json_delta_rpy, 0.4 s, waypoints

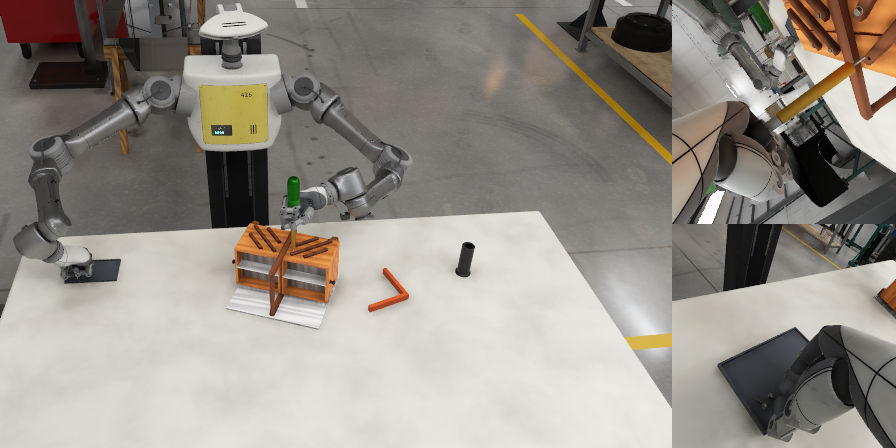R 547 -485 18, -15 -16 -98, -44 89 -9, 0, tips 18 40 121, 19 61 123, 7 47 77, -11 43 69. L 731 117 290, 89 -44 -9, 45 89 10, 0, tips 23 -65 115, 22 -42 71, 6 -40 72, -11 -39 64. Base. Camera 2077 -5 1333, -78 15 -60, 15 99 5

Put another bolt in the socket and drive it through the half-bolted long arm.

{"right": {"position": {"x": -5.0, "y": 1.6, "z": -9.3}, "rotation": {"roll": 0.2, "pitch": 0.1, "yaw": -0.5}, "grip": 0.01, "thumb": {"thumb_x": -0.4, "thumb_y": -0.2, "thumb_z": 0.3}, "index": {"index_x": 0.0, "index_y": -0.9, "index_z": 0.1}, "middle": {"middle_x": -0.1, "middle_y": 0.0, "middle_z": -0.5}, "ring": {"ring_x": 0.0, "ring_y": 1.0, "ring_z": -1.7}}, "left": {"position": {"x": 4.8, "y": -0.6, "z": -4.9}, "rotation": {"roll": 0.2, "pitch": 0.3, "yaw": 0.1}, "thumb": {"thumb_x": 1.8, "thumb_y": -6.1, "thumb_z": -5.1}, "index": {"index_x": 0.7, "index_y": -7.9, "index_z": -9.0}, "middle": {"middle_x": -0.8, "middle_y": -10.0, "middle_z": -8.0}, "ring": {"ring_x": 0.0, "ring_y": -8.0, "ring_z": -6.0}}, "base": {"forward": -0.1, "left": -0.5, "turn_left": 0.0}}
